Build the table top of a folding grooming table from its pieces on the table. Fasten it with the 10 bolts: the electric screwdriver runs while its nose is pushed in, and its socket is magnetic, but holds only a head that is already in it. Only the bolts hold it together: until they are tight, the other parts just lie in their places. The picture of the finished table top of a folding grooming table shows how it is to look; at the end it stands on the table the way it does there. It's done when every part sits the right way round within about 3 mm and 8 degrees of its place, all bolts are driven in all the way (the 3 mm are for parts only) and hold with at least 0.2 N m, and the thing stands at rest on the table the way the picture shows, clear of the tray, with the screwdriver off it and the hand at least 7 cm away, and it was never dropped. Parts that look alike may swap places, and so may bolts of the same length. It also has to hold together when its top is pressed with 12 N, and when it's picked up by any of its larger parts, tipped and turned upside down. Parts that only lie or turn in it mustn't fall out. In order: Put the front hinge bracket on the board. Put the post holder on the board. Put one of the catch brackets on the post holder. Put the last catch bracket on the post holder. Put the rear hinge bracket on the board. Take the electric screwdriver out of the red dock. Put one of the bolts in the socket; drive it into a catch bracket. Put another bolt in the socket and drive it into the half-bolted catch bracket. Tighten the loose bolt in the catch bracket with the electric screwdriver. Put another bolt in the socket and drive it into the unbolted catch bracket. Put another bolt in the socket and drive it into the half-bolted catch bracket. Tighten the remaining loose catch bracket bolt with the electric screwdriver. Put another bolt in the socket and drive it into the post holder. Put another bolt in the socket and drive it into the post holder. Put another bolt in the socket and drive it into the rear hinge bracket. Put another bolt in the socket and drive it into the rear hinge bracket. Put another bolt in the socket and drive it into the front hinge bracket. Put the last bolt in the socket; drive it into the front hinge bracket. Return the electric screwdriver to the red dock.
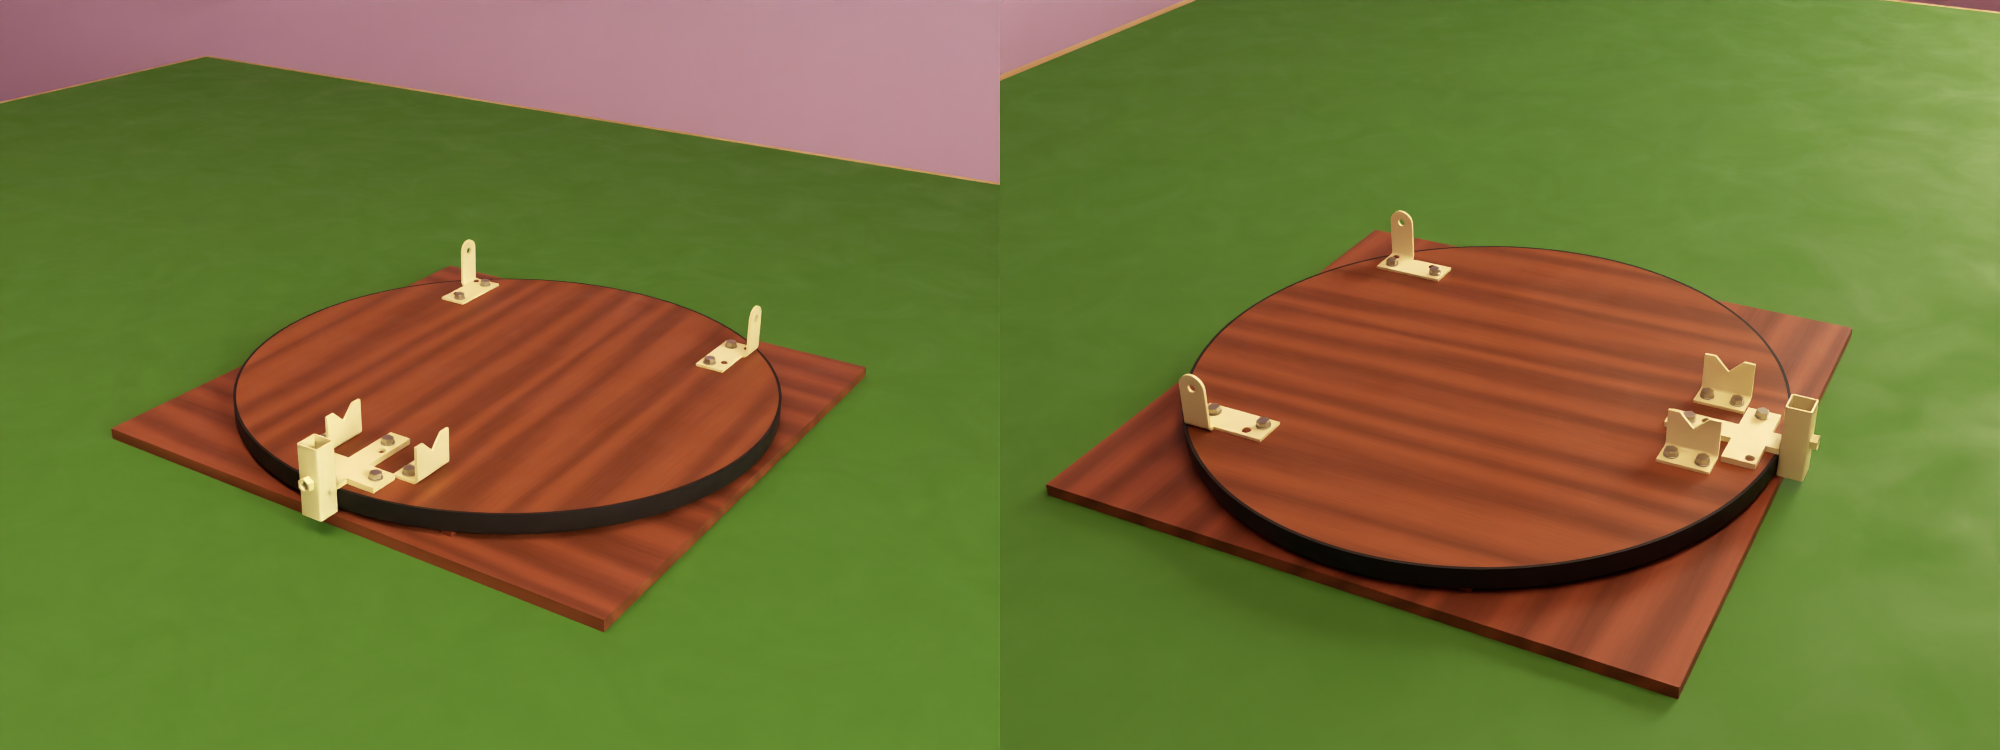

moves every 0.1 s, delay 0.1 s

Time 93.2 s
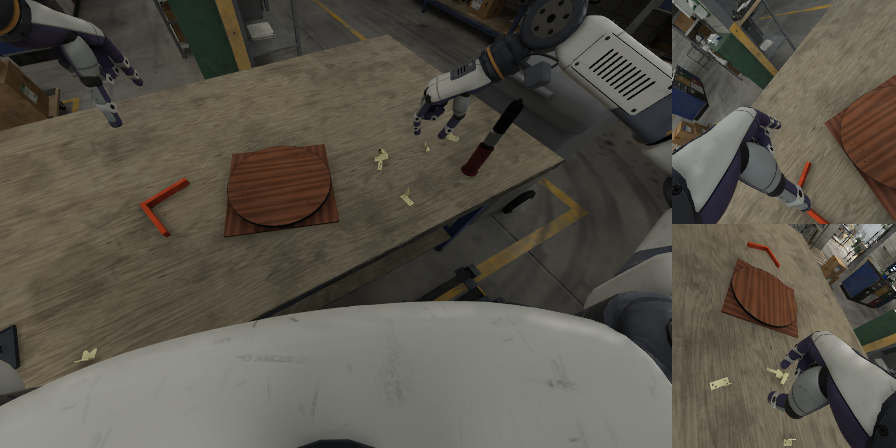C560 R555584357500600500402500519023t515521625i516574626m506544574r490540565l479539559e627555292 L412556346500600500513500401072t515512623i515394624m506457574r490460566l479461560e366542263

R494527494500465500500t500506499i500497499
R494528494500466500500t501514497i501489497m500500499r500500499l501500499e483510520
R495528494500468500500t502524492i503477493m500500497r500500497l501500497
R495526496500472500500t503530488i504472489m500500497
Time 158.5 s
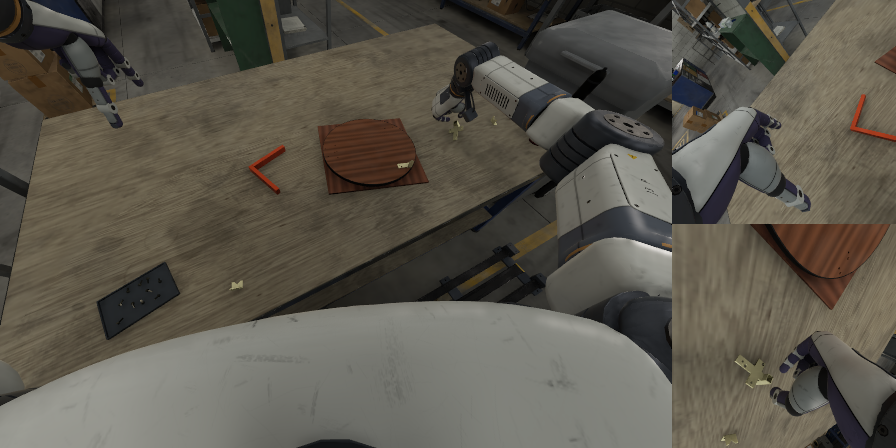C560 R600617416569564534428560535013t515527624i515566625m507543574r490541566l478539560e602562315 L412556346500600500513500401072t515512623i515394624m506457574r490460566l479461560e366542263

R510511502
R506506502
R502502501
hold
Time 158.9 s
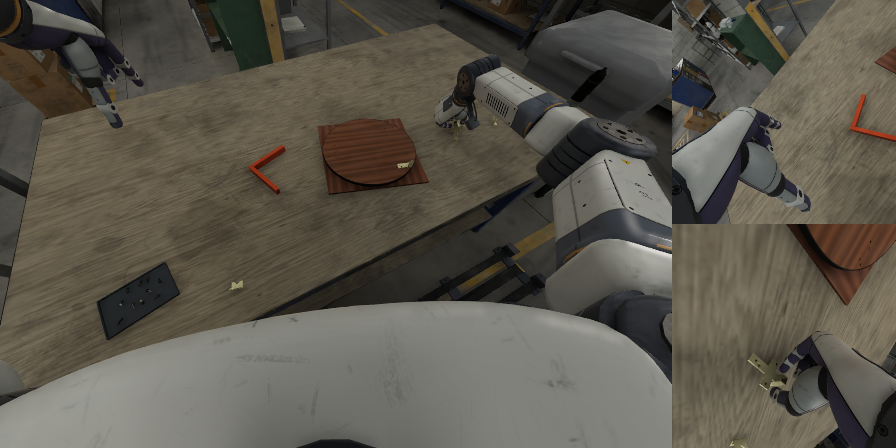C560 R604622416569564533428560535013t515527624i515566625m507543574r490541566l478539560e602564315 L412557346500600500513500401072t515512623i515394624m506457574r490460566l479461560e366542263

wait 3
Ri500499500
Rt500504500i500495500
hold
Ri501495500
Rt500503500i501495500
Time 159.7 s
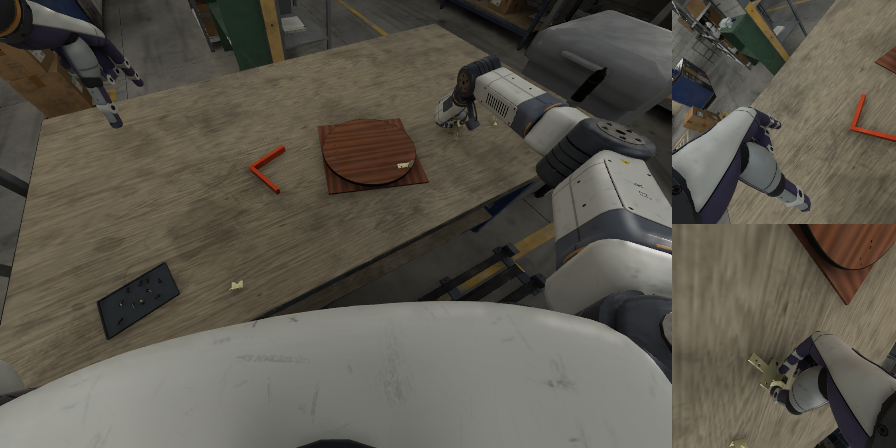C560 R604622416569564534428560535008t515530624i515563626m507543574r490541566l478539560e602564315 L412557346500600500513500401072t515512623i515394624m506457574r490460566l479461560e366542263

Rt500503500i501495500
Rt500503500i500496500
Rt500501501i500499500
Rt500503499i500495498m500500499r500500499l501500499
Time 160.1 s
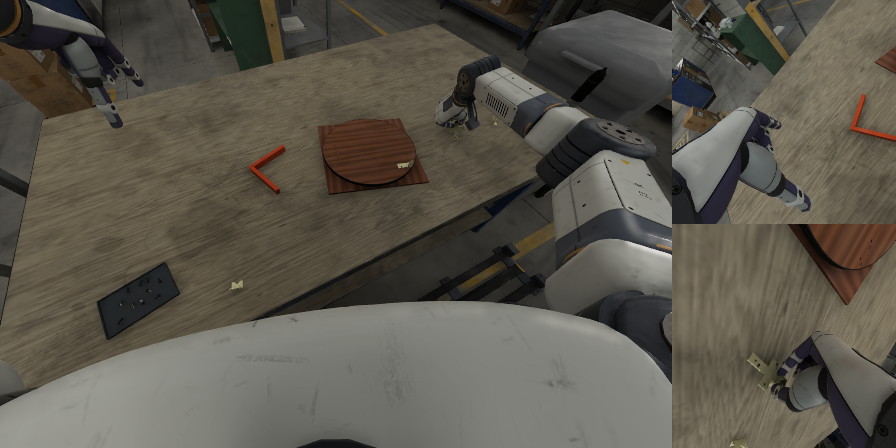C560 R604622416569564534428560535003t515533624i516558626m507543574r490541566l478539560e602564315 L412557346500600500513500401072t515512623i515394624m506457574r490460566l479461560e366542263

Rt501507498i502491497m500500497r500500497l501501498
Rt501511496i502489496l501500497
Rm500500497r500500497
Ri502489496m500500497r500500497l500500498
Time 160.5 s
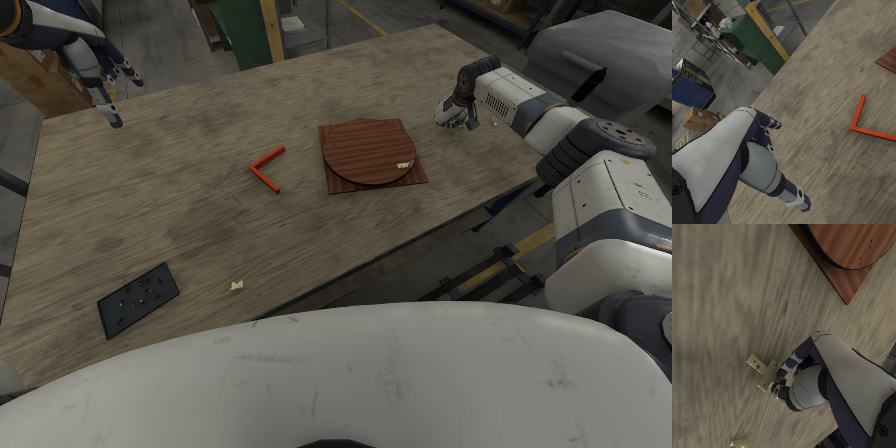C560 R604622416569564534428560535002t515534624i516556625m507543572r490541564l479539558e602564315 L412557346500600500513500401072t515512623i515394624m506457574r490460566l479461560e366542263

Rt501510497m500500497r500500497l500500498
Rm500500497r500500497l500500498
Ri501489496m500500497r500500497l500501498
Rm500500497l500501498
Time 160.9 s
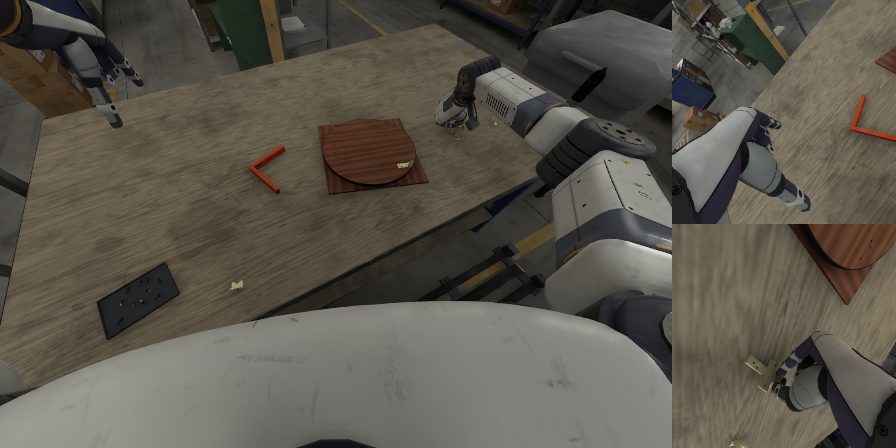C560 R604622416569564534428560535001t515534624i517556625m507544568r490540560l479539555e602564315 L412557346500600500513500401072t515512623i515394624m506457574r490460566l479461560e366542263

Rm500500497r500501497l500501498
Rm500500497l500501498
hold
Rm500501498r500501499l500501499
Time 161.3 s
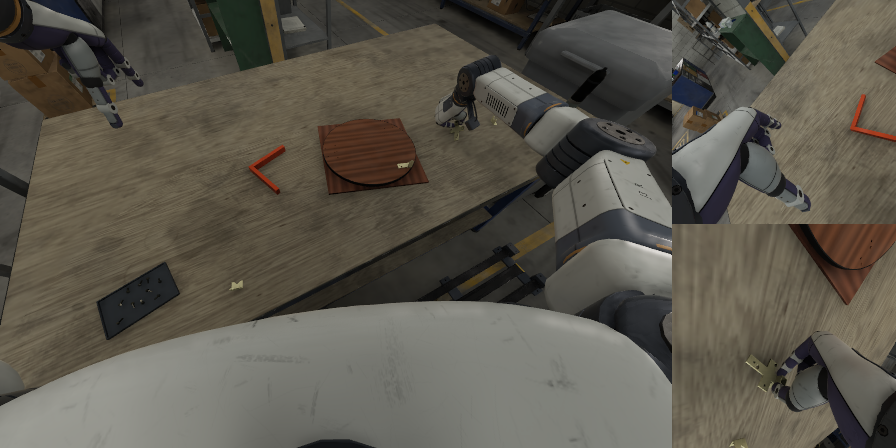C560 R604622416569564534428560535001t515534624i516556625m507544564r490541557l479541552e602564315 L412557346500600500513500401072t515512623i515394624m506457574r490460566l479461560e366542263

Rl500501499
Rr499501499
Rr499501499
hold
R500499500
R500489500
R499476500500501500500
R493465496498504502500
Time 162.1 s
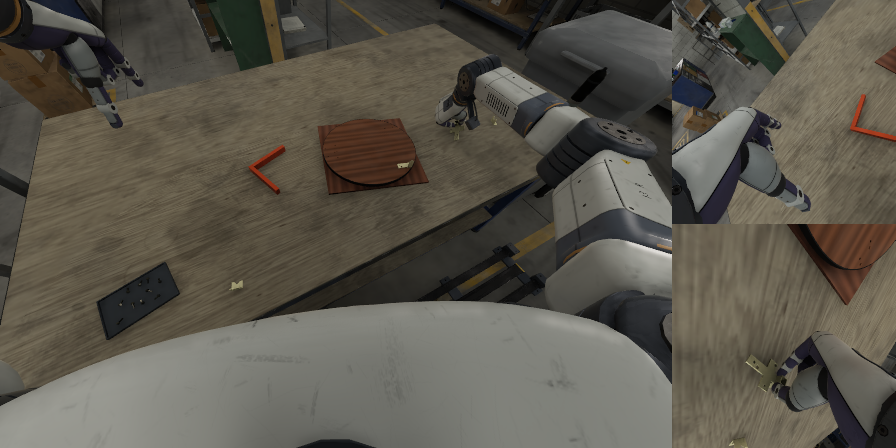C560 R604620416569564534428560534002t515534624i516556625m507545563r490543556l478542551e602563315 L412557346500600500513500401072t515512623i515394624m506457574r490460566l479461560e366542263

R484463492494509506500
R472470486490515510500
R463480482486521512500
R458488479484523513500
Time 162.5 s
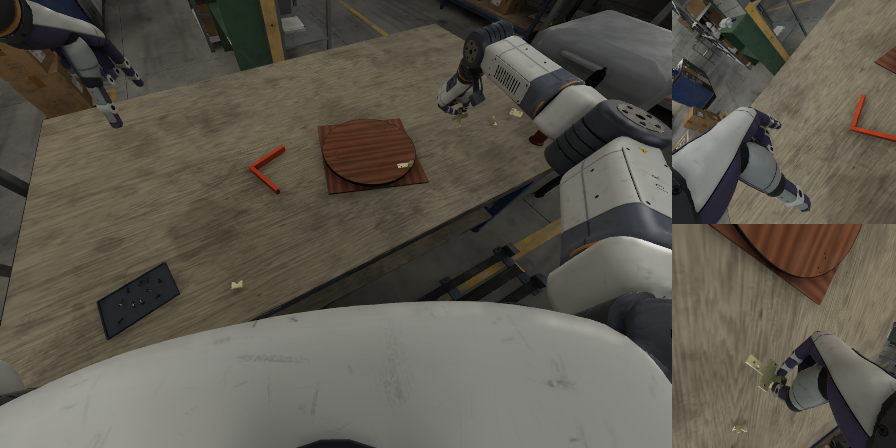C560 R597607412567571521428557539002t515534624i516556625m507545563r490543556l478542551e601558317 L412556346500600500513500401072t515512623i515394624m506457574r490460566l479461560e366542263

R455489479484524514500
R455489478484525514500
R456491478484524514500e480493509
R456491477484524515500 Le500500500
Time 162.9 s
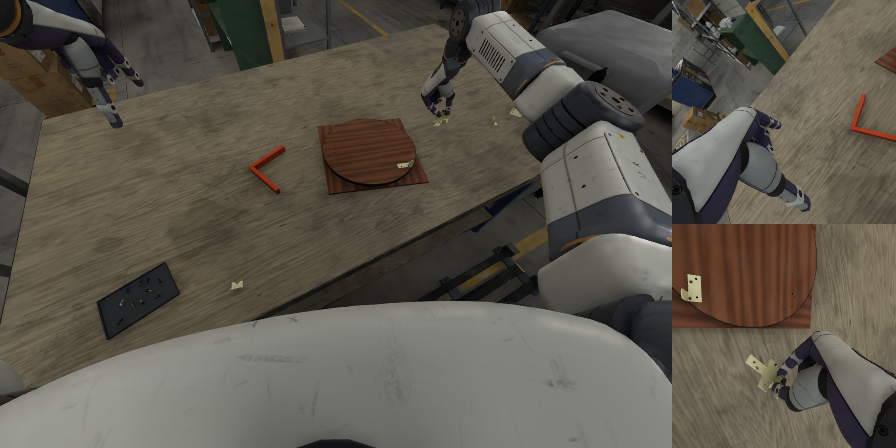C560 R580603402553583484432553550002t515534624i516556625m507545563r490543556l478542551e591555322 L412557346500600499513500401072t515512623i515394624m506457574r490460566l479461560e366542263

R458491478485524514500e488500504
R458491478485524514500
R461496476484524514500 L501502499t500497501i500503501
R461494476484524514500 L507504501498497494500t500493502i500507502l500500499
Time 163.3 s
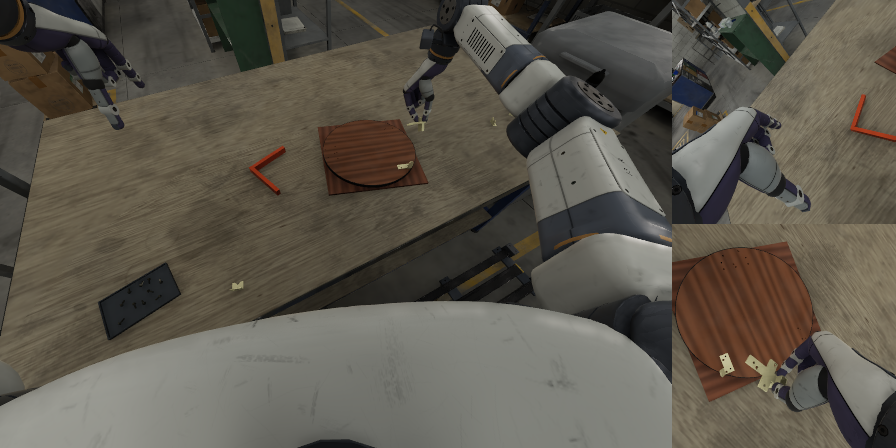C560 R560600392524584452440552561002t515534624i516556625m507545563r490543556l478542551e586555324 L412557346500600500513500401072t515512623i515394624m506457574r490460566l479461560e366542263

R460493475484524515500t502511497 L515509501496492486500t500479504i500520504m500500497r500500497l500500497
R460493476485524515500e514516493 L524514500494488478500t501464503i501535503l501500497
R460493476485524514500 L530518500492486474500t501457498i502542498m500500497r500500497
R459494476484524514500 L533521500491484471500t501470496i502528496m500500497r500500497l501499497
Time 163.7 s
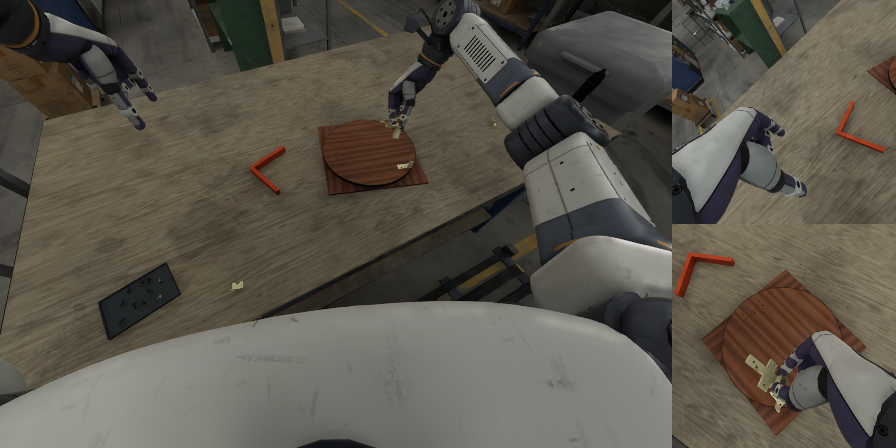C560 R542597381488573433451555568002t515534624i516556625m507545563r490543556l478542551e589561322 L419560345517598495521492403040t515491627i516416628m506457572r490460564l479461557e366544264

R459495476484524515500 L533523500491484470500t499505499i498491499m500500502r500500502l500500502
R460495475485524515500 L532523499491484470500t499515500i498484500r500500502l500500502
R461494474485524515500 L533523497491484470500t499510500i498489500l500501503
R460494473485524515500e520522481 L534524497491483469500t500508499i500494499m500500502r500500502l500500502
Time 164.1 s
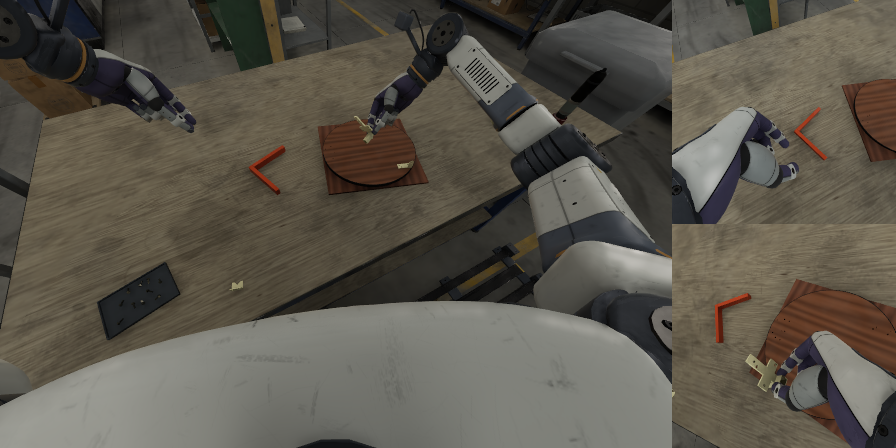C560 R524594371451551430463561570001t515534624i516556625m507545563r490543556l478542551e596571316 L434569345557582492534467412018t515476625i515429626m506457572r490460564l479461558e366550264

R459495473484524515500 L534525497491483469500t500499500i500502500
R461495474485523514500 L534526497491484470500t500499500
R463495474486522513500 L536527497491484470500t500494500e499516492
R468495477488519511500 L536526498491485472500t500497500i500503500
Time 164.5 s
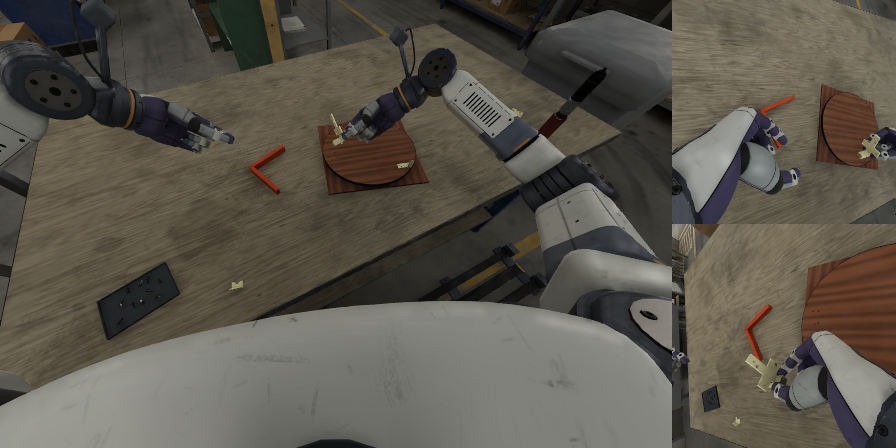C560 R506590361422525443473569567001t515535624i516556625m507545563r490543556l478542551e603579309 L449577344587550500534441426022t515479625i515427626m506457574r490460566l479461559e365557261

R473495480490516510500 L536523500492486475500t500491498i500509498m500500499r500500499l500500499
R478497484492512508500t501510497 L535517501495491483500t501479494i502521494m500500497r500500497l500500498
R483498488494509506500 L534511502498495491500t503468488i504531488m500500497l500500497
R490498494496506504500 L529506503t503473489i504525489m500500497r500500497
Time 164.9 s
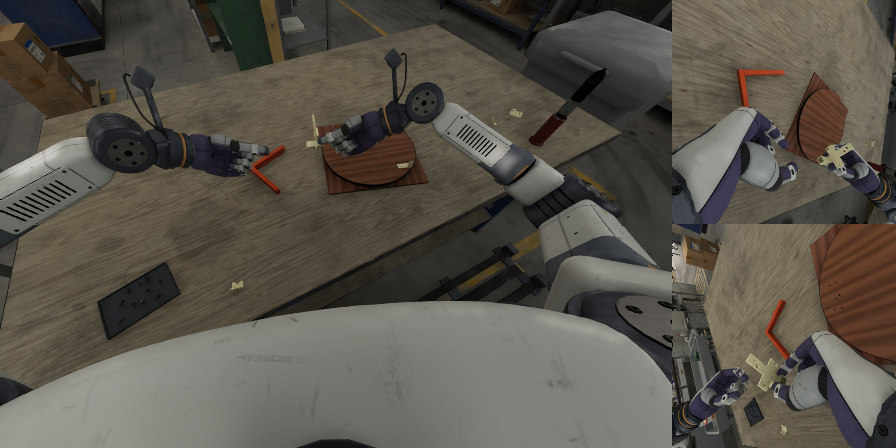C560 R494587353408505460478575562001t515535624i516556625m507545563r490543556l478542551e606584304 L465586344597518513523424439005t515467623i516438623m506457573r490460565l479461559e367565262

L523505503t499514505i495486505m500500502r500500502l500500502
L513503502t499516505i492485505m500500504r500500502l500500502
R500500500
Lr500500501l500500501
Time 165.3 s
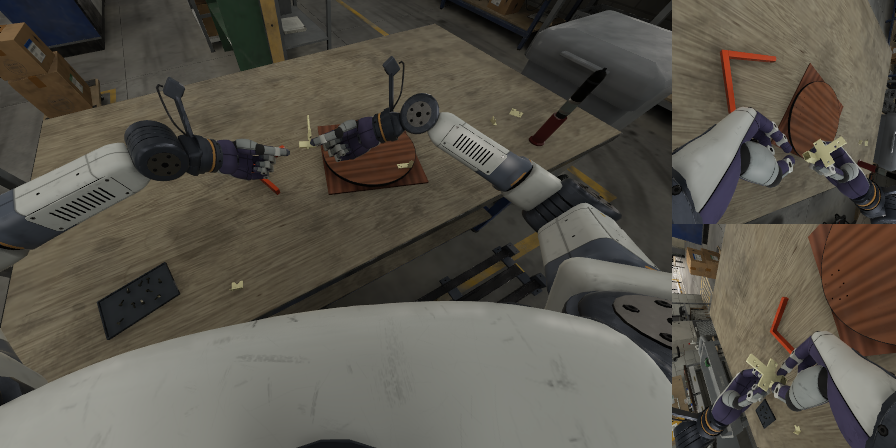C560 R491587352406501465478577561001t515535624i516556625m507545563r490543556l478542551e606585303 L474588345598516515522423440003t515466623i517439625m506457573r490460565l479461559e371568268

hold
hold
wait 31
Ri501490497
hold
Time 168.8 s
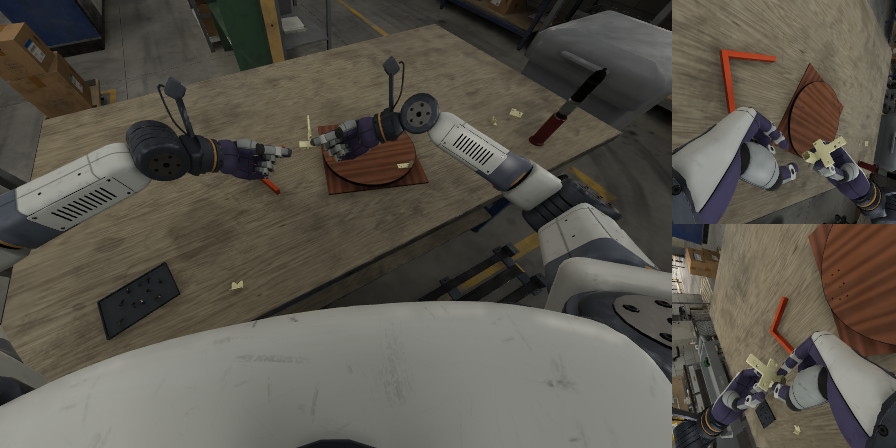C560 R491587352406501465478577561001t515535624i516556625m507545563r490543556l478542551e606585303 L474588345598516515522423440011t515472624i515435625m506457575r490460566l479461559e371569268

hold
Ri502489496
hold
hold
